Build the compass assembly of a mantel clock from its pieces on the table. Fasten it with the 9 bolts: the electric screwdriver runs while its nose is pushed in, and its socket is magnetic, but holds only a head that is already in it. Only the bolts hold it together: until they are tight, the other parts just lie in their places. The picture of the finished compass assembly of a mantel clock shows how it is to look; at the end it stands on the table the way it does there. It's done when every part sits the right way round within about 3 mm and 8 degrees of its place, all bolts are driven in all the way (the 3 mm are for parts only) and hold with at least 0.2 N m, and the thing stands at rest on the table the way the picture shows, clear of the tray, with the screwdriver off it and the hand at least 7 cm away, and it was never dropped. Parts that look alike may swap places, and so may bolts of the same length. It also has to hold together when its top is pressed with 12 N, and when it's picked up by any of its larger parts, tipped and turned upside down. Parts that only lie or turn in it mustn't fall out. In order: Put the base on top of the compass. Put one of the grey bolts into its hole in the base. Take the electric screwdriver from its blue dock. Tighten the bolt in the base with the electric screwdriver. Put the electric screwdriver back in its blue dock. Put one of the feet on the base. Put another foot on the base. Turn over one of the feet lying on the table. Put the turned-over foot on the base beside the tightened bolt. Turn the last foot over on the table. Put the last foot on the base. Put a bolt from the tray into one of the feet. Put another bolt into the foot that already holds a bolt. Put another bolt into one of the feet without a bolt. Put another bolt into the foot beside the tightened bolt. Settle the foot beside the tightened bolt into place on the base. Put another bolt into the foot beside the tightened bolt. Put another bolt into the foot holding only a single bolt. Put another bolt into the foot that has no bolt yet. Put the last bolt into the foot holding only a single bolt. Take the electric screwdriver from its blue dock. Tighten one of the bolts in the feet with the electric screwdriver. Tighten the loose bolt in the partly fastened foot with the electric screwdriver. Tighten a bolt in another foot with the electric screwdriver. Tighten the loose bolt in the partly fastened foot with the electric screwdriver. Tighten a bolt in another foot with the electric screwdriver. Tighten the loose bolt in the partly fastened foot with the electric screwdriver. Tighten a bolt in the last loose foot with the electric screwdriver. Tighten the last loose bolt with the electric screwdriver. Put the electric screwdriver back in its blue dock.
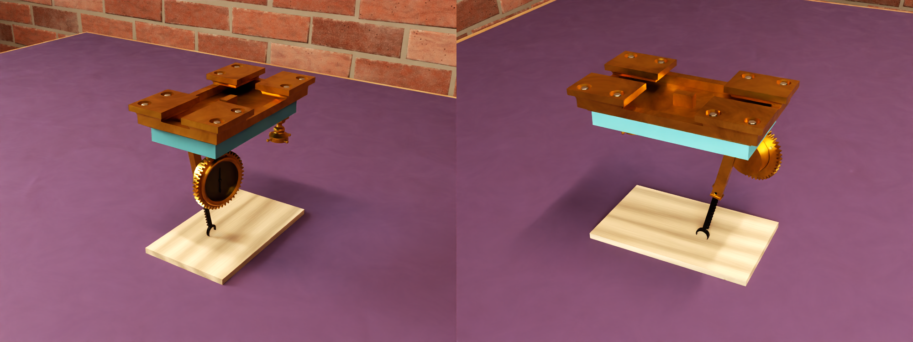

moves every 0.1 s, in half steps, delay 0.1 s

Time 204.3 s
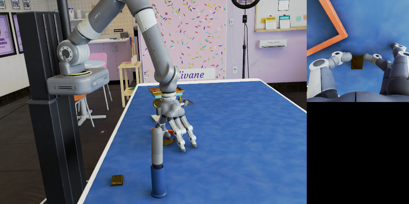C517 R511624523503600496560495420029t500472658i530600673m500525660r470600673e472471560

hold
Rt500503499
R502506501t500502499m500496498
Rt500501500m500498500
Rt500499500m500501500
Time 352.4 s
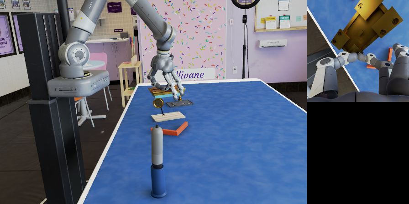C517 R503585587488597522582523447000t500487658i530605671m500508659r470605671e446453609

hold
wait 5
R500496500
R500492500e500492500
R500492500
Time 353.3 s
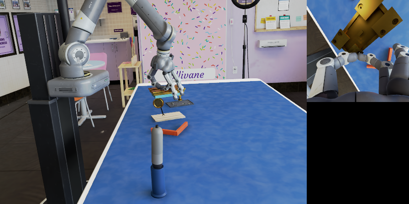C517 R503584587488597522582523447000t500487658i530605671m500508659r470605671e446452609

hold
hold
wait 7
R499502497
hold
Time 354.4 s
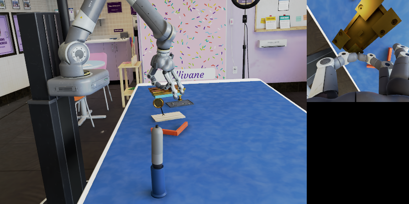C517 R503584587488597522582523447000t500487658i530605671m500508659r470605671e446452609

hold
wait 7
R500500500497500501500
R500502500496500503500
hold
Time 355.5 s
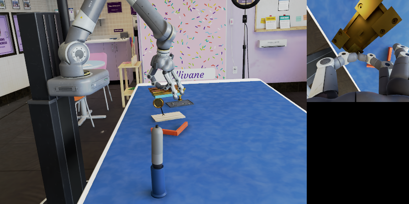C517 R502584587487597521582523447000t500487658i530605671m500508659r470605671e447452610

R500500500
hold
hold
hold
hold
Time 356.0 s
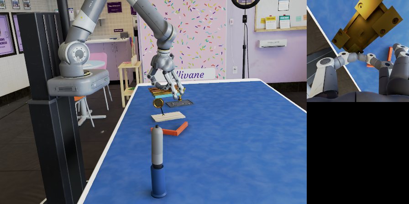C517 R502584587487597521582523447000t500487658i530605671m500508659r470605671e447453610

hold
hold
R500500500504500497500
R500500500504500495500
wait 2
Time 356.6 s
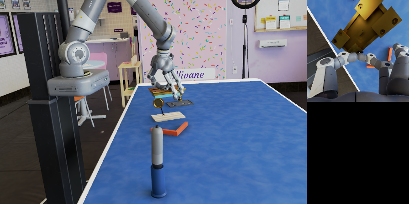C517 R502584587488597523582522447000t500487658i530605671m500508659r470605671e446452609

hold
hold
hold
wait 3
R500500500499500502500
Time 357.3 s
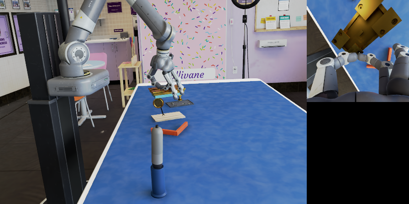C517 R502584587488597523582522447000t500487658i530605671m500508659r470605671e446452609

R500500500496500503500
hold
hold
hold
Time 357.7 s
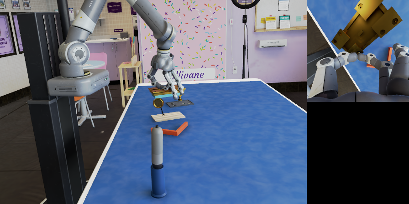C517 R502584587487597521582522447000t500487658i530605671m500508659r470605671e447452610

hold
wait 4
R499498502503500499500
R497498501504500497500
R498500499
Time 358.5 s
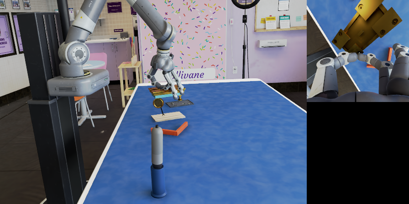C517 R502584587488597523582522447000t500487658i530605671m500508659r470605671e446452609

hold
hold
hold
hold
hold
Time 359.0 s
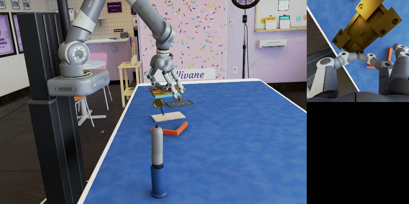C517 R502584587488597523582522447000t500487658i530605671m500508659r470605671e446452609

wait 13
R500502500
R500508500
R500510500e502512501
hold
Rm500497498
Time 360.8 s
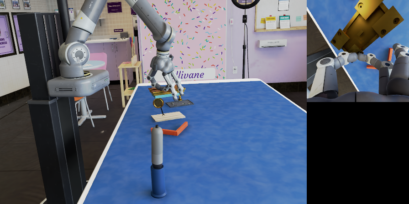C517 R502585587488597523582522447000t500488657i530605671m500508659r470605671e446453609

Rm500497499
hold
hold
hold
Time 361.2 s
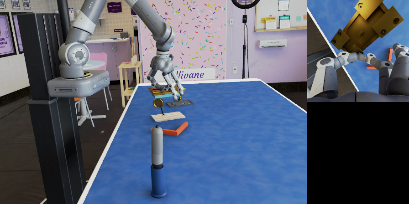C517 R502585587488597523582522447000t500488658i530605671m500508659r470605671e446453609

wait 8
Rm500498499
Rt500501500m500499500
Rt500499500m500501500
Rt500497500m500503500
Rt500495500m500505500
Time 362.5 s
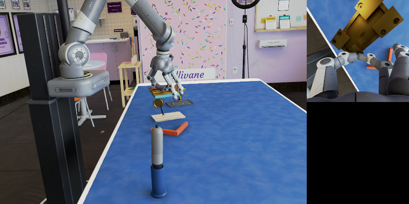C517 R502585587488597523582522447000t500487658i530605671m500508660r470605671e446453609

Rt500497500i500506496m500505500r500507496
Rt500498500i500511493r500511493
Ri500512492r500512492
Ri500510493r500511492
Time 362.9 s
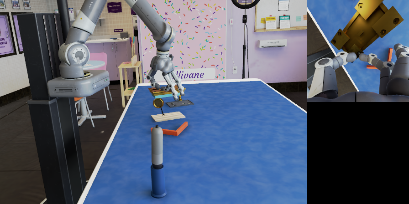C517 R502585587488597523582522447006t500484658i530614665m500514660r470614665e446453609

Ri500508494m500501500r500509494
Ri500506495r500507495
Ri500505496r500504497
Ri500504497r500502498
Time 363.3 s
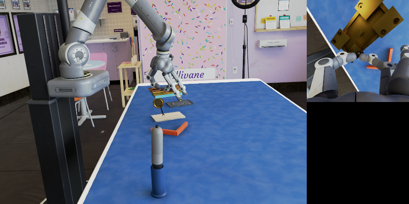C517 R502585587488597523582522447007t500484658i530621659m500514660r470624658e446453609

hold
hold
Rr500503497
hold
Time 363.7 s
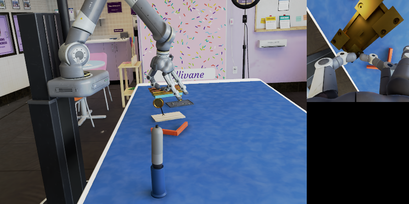C517 R502585587488597523582522447007t500484658i530625657m500514660r470622660e446453609

hold
hold
hold
hold
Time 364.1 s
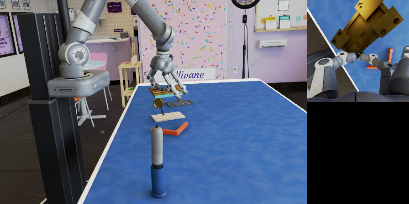C517 R502585587488597523582522447007t500484658i530625657m500514660r470622659e446453609

hold
hold
hold
hold
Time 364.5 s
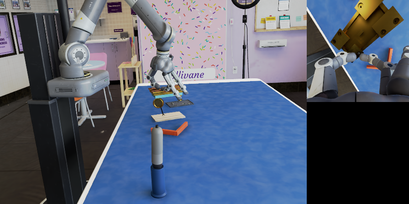C517 R502585587488597523582522447007t500484658i530625657m500514660r470622659e446453609

hold
hold
hold
hold
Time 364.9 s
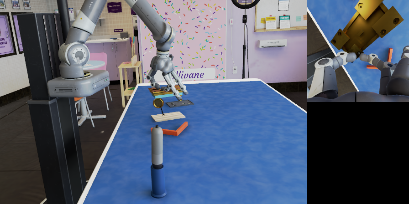C517 R502585587488597523582522447007t500484658i530625657m500514660r470622659e446453609

hold
hold
hold
hold
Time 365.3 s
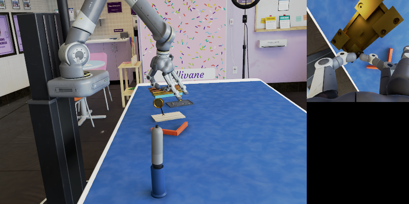C517 R502585587488597523582522447007t500484658i530625657m500514660r470622659e446453609

hold
hold
hold
hold
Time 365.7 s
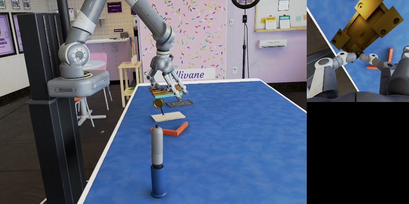C517 R502585587488597523582522447007t500484658i530625657m500514660r470622659e446453609

hold
hold
hold
hold
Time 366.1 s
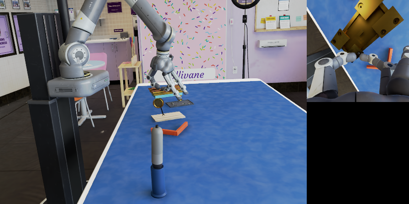C517 R502585587488597523582522447007t500484658i530625657m500514660r470622659e446453609

hold
hold
hold
hold
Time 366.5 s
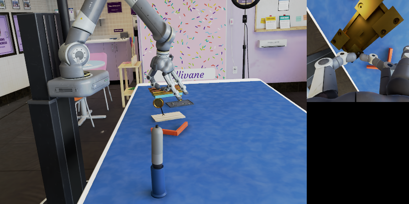C517 R502585587488597523582522447007t500484658i530625657m500514660r470622659e446453609

hold
hold
hold
hold
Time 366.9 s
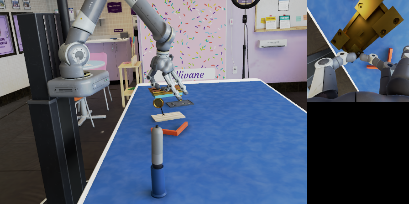C517 R502585587488597523582522447007t500484658i530625657m500514660r470622659e446453609

hold
hold
hold
hold
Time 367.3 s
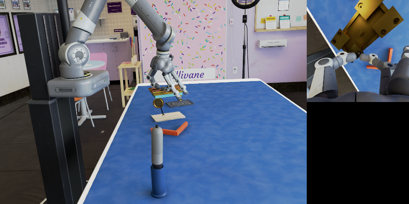C517 R502585587488597523582522447007t500484658i530625657m500514660r470622659e446453609

hold
hold
R500492500
R501480498
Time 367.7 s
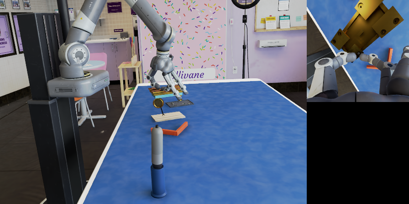C517 R502585587488597523582522447007t500484658i530625657m500514660r470622659e446453609

R499462497
R499442497
R499428497
R500424500
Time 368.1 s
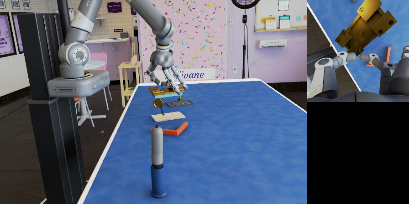C517 R502575587489597523582522447007t500484658i530625657m500514660r470622659e437448605

R499424502
R496426503
R496440509501492503500
R496460518499480502500
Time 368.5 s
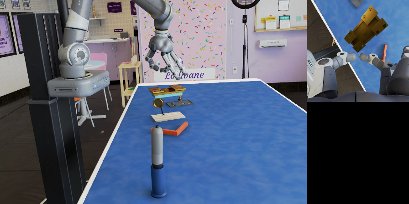C517 R502558587489597523582521448007t500484658i530625657m500514660r470622659e426443598

R493492534498460499500
R484524552496440498500e503504521
R481546564495430496500
R483552569495426496500
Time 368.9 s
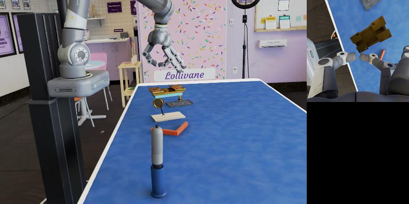C517 R499559596483597516596520479007t500484658i530625657m500514660r470622659e426444600

R480554566496426494500
R479556563499426493500
R479556563499426493500
R482552567499424493500e504508535
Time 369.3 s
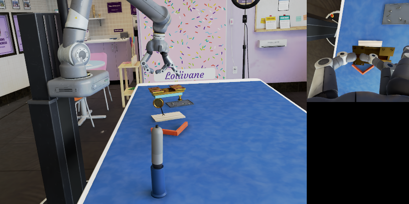C517 R494573612483599502590515542007t500484658i530625657m500514660r470622659e428445607

R492550565502424492500
R503552559503426493500
R515554553503426493500
R522554552505426494500
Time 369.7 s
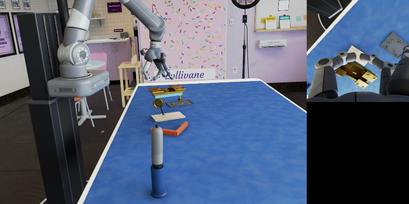C517 R494583624488599495558511581007t500484658i530625657m500514660r470622659e432449616

R527552550505426494500e532524535
R533550548507426494500
R540550547509424495500
R548550543509426495500
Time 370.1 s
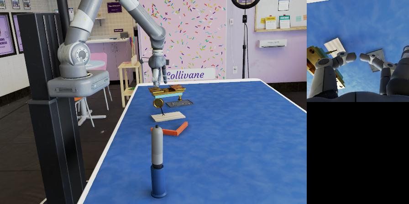C517 R501595635495600494503507600007t500484658i530625657m500514660r470622659e441455622

R552550540509426495500
R552552540508424497500e558538507
R552552540510424498500
R552552540509426500500
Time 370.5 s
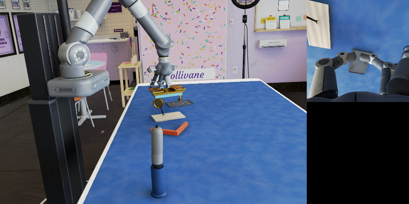C517 R512607645499600497447502585007t500484658i530625657m500514660r470622659e455464624

R545550530509440500500
R535550523506456501500
R520540514504476500500
R507530503503492499500
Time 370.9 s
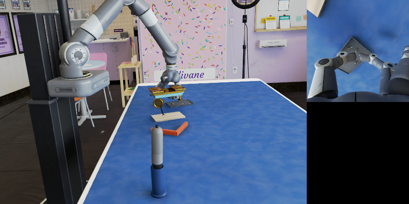C517 R521619652497600502416497555007t500484658i530625657m500514660r470622659e466474624

R501516498
hold
hold
hold
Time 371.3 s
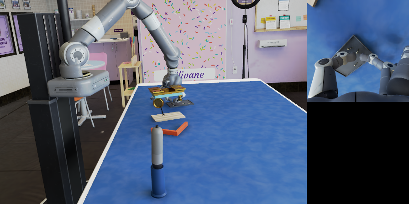C517 R521621652498600502416497554007t500484658i530625657m500514660r470622659e468475624

hold
hold
R500500500
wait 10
R501504498500502500500
R503510499500506500500e499508511
R503514499500508500500
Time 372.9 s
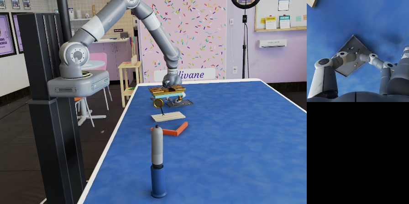C517 R521623652498600502417497556007t500484658i530625657m500514660r470622659e468476625

R501516498500508500500
R501510498
R501504498
hold
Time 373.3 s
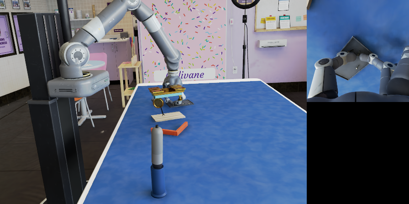C517 R521625652498600502419497559007t500484658i530625657m500514660r470622659e468478625

hold
hold
hold
hold
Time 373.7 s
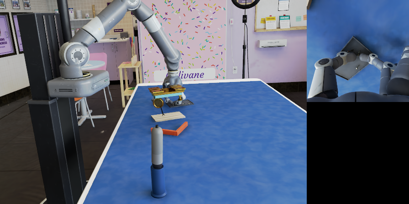C517 R521625652498600502419497559007t500484658i530625657m500514660r470622659e468478625

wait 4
R500498500
hold
hold
R498500499
hold
hold
hold
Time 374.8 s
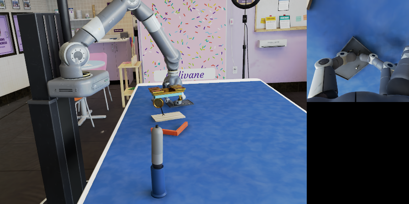C517 R521625652498600502419497559006t500484658i530625657m500514660r470622659e468477625

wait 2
Rt500505500m500496500r500502498
hold
Rm500496500
Rt500504500m500495500r500503497
Rt500501500m500499500
Rt500500499i500497503m500498498r500502498
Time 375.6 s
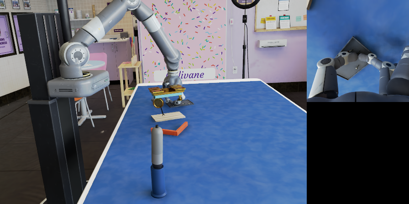C517 R521625652498600502419497559000t500488658i530625657m500511661r470621660e468477625

Ri500493506r500499500
Rt500502498m500496498r500498502
Rt500502499r500498501
Ri500495504
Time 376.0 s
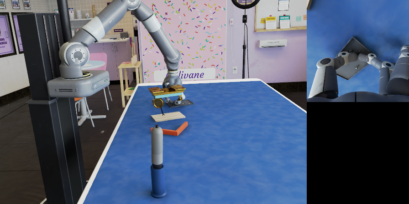C517 R521625652498600502419497559000t500488658i530619662m500511660r470617664e468477625

Ri500494504r500501499
hold
Ri500496502r500504497
Ri500498502
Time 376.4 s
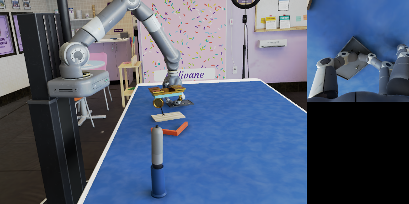C517 R521625652498600502419497559000t500487658i530612667m500510660r470614666e468477625

hold
Rr500502498
R500492500t500503499r500501499
R500482500500502500500m500496498r500500499
R497480501503514499500r500501499
